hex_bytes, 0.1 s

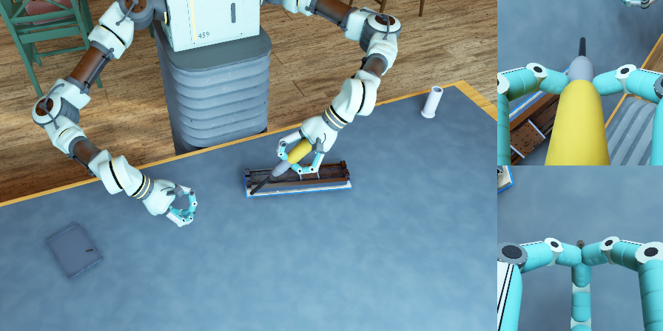R -154 930 687, 67 74 6, -54 54 -64, 0, tips 0 -6 133, 7 5 133, -6 5 132. L 100 791 748, -62 77 -13, -75 -64 -16, 25, tips 0 21 132, 18 -8 132, -16 -12 132. Base. Camera 986, 0 73 68, 100 0 0

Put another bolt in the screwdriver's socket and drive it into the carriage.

8167B488483D83E6C2FFF8008008008008008008008008008158478E37B67E482CEE98008008008008008007FC80E7F7800800800
